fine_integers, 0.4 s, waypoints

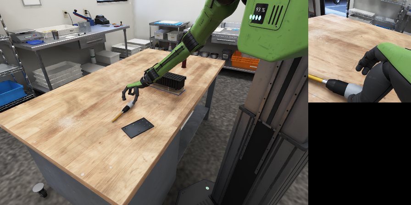R 303 -593 56, 39 16 -91, 63 -76 14, 51, tips 15 14 124, 24 80 126, 6 80 125, -10 40 66. Base. Camera 514 281 606, -33 -77 -54, -92 40 0
30327,-59277,5625,-28555,-10811,-6769,5147,1527,1388,12433,2352,8032,12559,623,8040,12522,-978,4027,6568,0,0,0

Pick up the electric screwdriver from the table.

30446,-59162,1976,-28893,-10793,-7053,5187,1537,1357,12436,2350,8050,12560,623,8049,12520,-976,4027,6577,-1,0,-5
